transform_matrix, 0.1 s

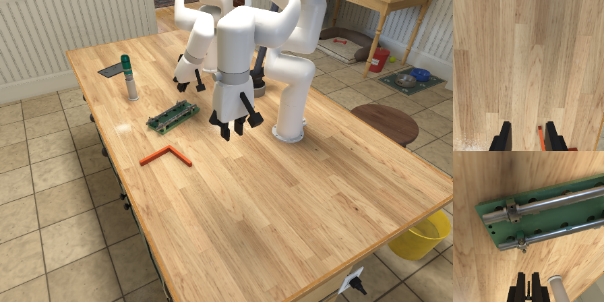R 357 -7 132, 23 -37 -90, 96 20 17, 6. L 423 500 269, 0 0 -100, 100 7 0, 34. Camera 769 1074 771, -38 -65 -66, -87 50 0
right matrix: -0.121 0.965 0.233 0.357 0.909 0.202 -0.365 -0.007 -0.400 0.168 -0.901 0.132; gripper: 0.006
left matrix: -0.073 0.997 0.005 0.423 0.997 0.073 -0.002 0.500 -0.003 0.005 -1.000 0.269; gripper: 0.034

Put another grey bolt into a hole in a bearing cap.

right matrix: -0.217 0.951 0.221 0.346 0.845 0.297 -0.445 0.023 -0.488 0.091 -0.868 0.111; gripper: 0.000
left matrix: -0.073 0.997 0.004 0.423 0.997 0.073 -0.003 0.501 -0.003 0.004 -1.000 0.269
